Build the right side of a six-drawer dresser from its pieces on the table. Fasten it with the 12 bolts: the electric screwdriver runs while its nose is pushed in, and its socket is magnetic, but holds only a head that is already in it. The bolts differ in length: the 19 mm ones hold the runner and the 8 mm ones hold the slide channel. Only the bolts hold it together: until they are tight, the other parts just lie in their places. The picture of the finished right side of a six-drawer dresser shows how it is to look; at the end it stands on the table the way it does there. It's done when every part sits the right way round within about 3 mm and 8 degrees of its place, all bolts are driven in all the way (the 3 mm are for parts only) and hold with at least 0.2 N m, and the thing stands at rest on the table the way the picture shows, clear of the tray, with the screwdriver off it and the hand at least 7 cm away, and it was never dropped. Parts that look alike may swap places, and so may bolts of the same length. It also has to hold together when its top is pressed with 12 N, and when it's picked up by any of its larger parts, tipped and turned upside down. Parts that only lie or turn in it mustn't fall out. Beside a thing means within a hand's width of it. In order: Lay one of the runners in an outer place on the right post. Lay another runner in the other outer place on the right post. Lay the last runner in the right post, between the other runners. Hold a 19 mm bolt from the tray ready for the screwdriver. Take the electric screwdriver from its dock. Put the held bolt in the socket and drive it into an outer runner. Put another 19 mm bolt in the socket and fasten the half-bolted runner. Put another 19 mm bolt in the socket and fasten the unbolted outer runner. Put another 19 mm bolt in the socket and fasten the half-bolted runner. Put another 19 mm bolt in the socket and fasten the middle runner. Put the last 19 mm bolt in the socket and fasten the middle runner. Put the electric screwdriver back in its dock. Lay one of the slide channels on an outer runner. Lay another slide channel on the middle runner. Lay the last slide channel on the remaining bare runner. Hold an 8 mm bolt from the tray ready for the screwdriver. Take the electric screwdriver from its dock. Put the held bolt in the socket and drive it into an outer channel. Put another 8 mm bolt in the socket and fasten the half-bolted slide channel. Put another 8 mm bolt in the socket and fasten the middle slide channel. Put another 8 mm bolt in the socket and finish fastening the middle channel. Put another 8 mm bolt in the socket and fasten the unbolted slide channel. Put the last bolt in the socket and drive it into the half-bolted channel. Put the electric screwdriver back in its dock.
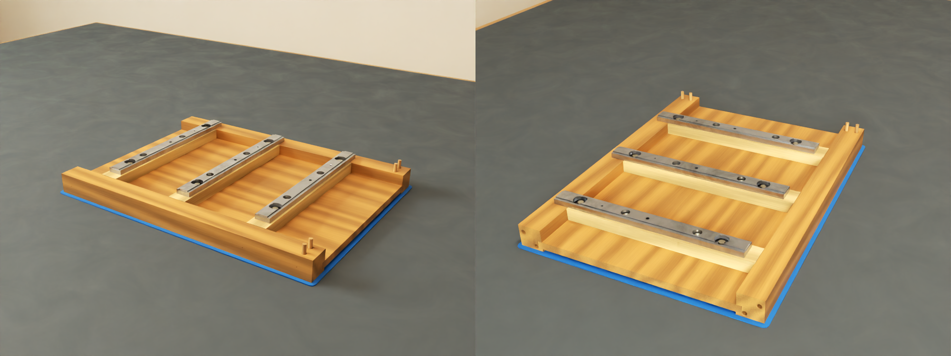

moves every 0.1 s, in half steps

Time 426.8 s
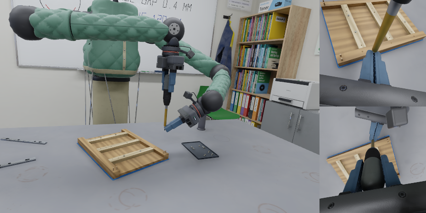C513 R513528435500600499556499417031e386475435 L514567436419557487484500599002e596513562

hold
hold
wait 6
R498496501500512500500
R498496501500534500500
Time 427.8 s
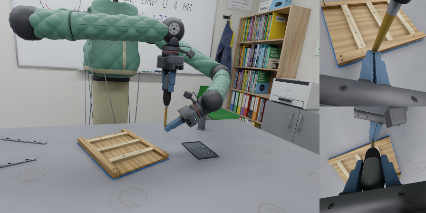C513 R513528435500600499550500414031e386475435 L514567436419557487484500599002e596513562

R496498502500550500500
R496498502500556500500
R496496502500556500500
R497496504500556500500
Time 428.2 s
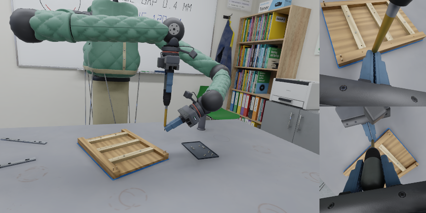C513 R513528435500600499512499401031e386477436 L514567436418556487484500599002e596513562

R497496504500554500500
R496496502500558500500
R498496501502556499500
R498498501500556500500
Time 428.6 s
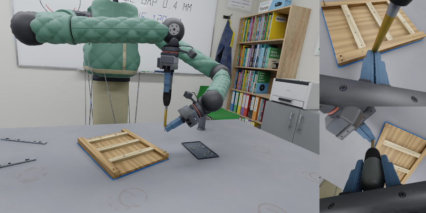C513 R513529435500600499471499404031e386479436 L514567436419557487484500599001e596513562

R496498502500544500500
hold
hold
R499496503500500500500
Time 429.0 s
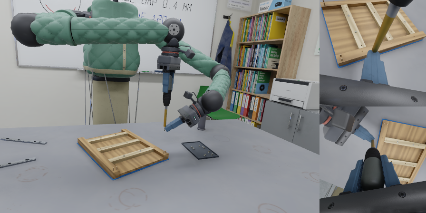C513 R513529435500600500457500410030e386480436 L514567436419557487484500599000e596513562

hold
hold
R496496502
R496498502
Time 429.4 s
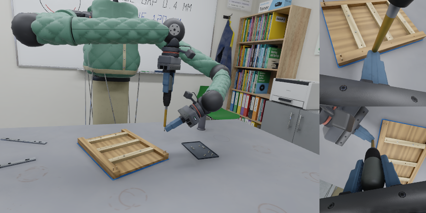C513 R513529435500600499457499410031e386480436 L514567436419557487484500599000e596513562

hold
R496496502
hold
hold
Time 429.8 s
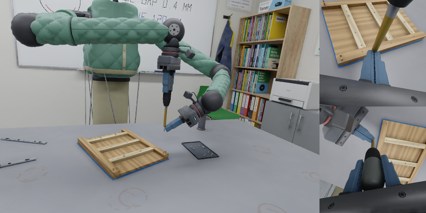C513 R513529435500600499457499410031e386480436 L514567436419557487484500599001e596513562

hold
R499498503
hold
hold
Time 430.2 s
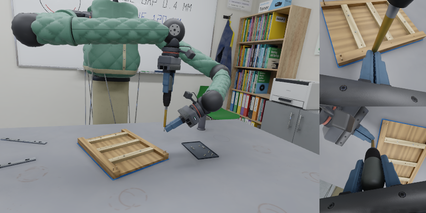C513 R513529435499600499457499410031e386480436 L514567436419557487484500599002e596513562

R496496502
hold
hold
hold
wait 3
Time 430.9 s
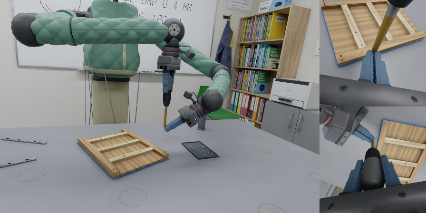C513 R513529435500600499457499410031e386480436 L514567436419557487484500599002e596513562

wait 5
L498496501500500500514
L498496501500500500507
hold
hold
L504492505
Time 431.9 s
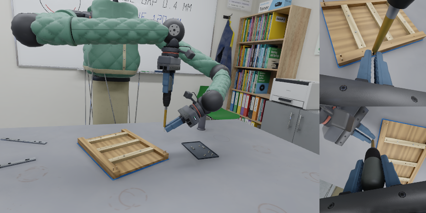C513 R513529435499600499457499410031e386480436 L514567436419557487484500599007e596513562

L526482508
R487496502 L540476510492508497500
R465500501 L536486510468532489500
R438506501 L527496509449552480500e493502481
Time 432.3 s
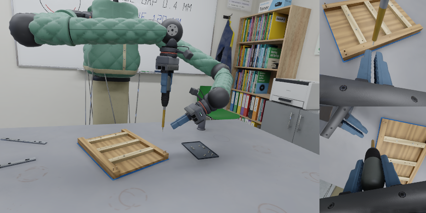C513 R510530435500600499457499410031e383481436 L521564437419558489495511599007e598511564

R418516504 L520502510443560478500
R403520506 L522502509441566479500
R402518509 L523506511442568481500
R406518507503500501500 L525508510443568483500e489502477
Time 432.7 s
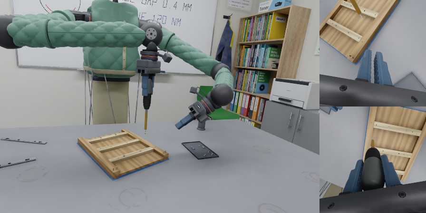C513 R491534436500600499457499410031e364484436 L526565439426567499542548577007e597511562

R410520507 L523508511445570486500
R422524504e435510509 L525506510447574487500
R452530501 L522506509451574490500
R476530500 L527504509452576492500
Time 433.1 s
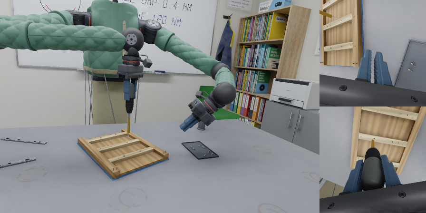C513 R476540437500600500457500410031e350486438 L532568441434574508574563523007e597510560

R492516502 L527504509453576494500e489496472
L525504510454578496500
L525504510457580498500
L525506510460582499500
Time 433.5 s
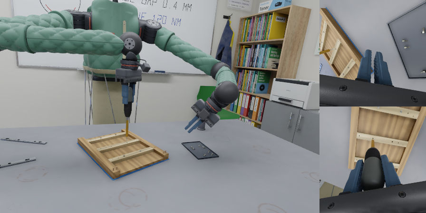C513 R475543437499600501457500410031e349487438 L537569442443580517569559458007e596509557

L524504509461580501500e487496468
L522504509464582504500
L525502510467582505500
L525504510468584507500
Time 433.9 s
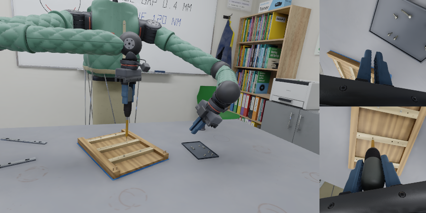C513 R475543437499600501457500410031e349487438 L543571444453584526528542414007e595508554

L527504509469586510500e490494469
L525504510474586510500
L527502509476586514500
L524502509478586515500
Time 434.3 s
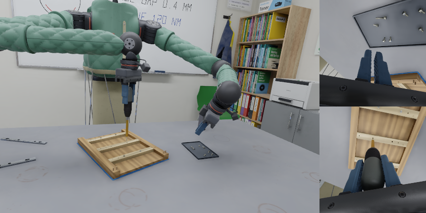C513 R475543437499600501457500410031e349487438 L549572446465587534466522409007e595506551

L525504510481586516500e487492468
L522504509484584517500
L520504508487582519500
L512514507492568515500
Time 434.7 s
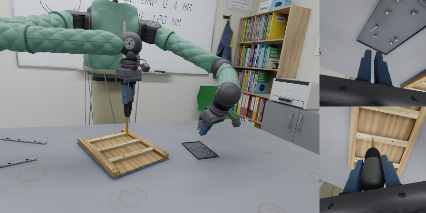C513 R475543437499600501457500410031e349487438 L554574448477588542417504445007e594504548

L511526504495536509500
L506530504
L502518504
L498502501499500498500
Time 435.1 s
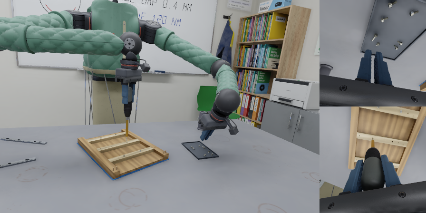C513 R475543437499600501457500410031e349487438 L556579449480588544409499459007e593506547

hold
L496496502
hold
hold
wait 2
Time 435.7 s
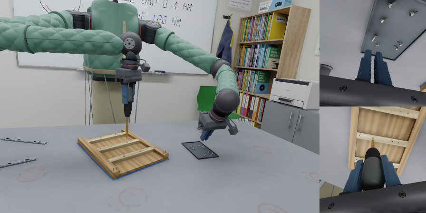C513 R475543437499600501457500410031e349487438 L556579448480588543409500459007e593506547

hold
hold
hold
hold
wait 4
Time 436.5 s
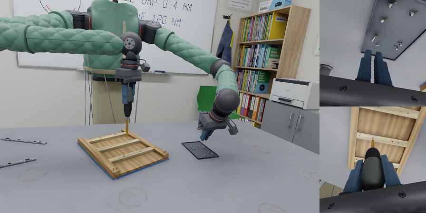C513 R475543437499600501457500410031e349487438 L556579448480588543409500459007e593506547

hold
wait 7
R500496500
R501498497
R502502499
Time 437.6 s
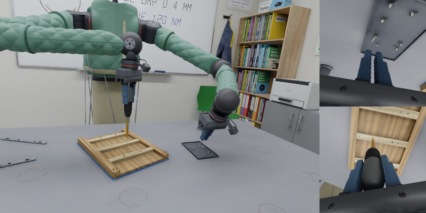C513 R475543436499600501457500410031e349487438 L556579449480588543409500459007e593506547

R498506501
R496506502
hold
R499500503
